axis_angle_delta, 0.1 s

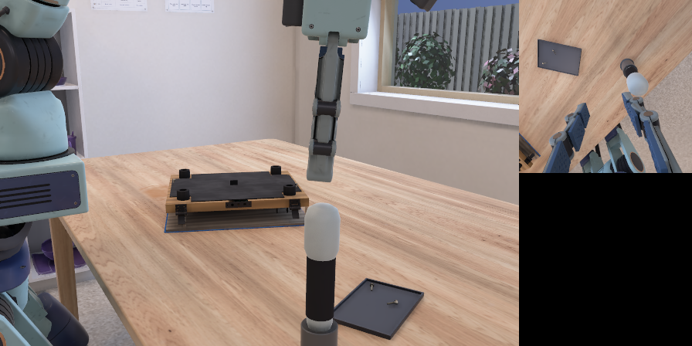R 283 -435 268, 0 12 -99, -60 -79 -10, 56. Base. Camera -43 -867 375, 48 84 -24, 87 -50 -1

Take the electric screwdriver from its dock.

position: -1.9 -2.7 0.0; rotation: -0.84 -0.03 0.54 5.6
base: 0.0 0.0 0.0
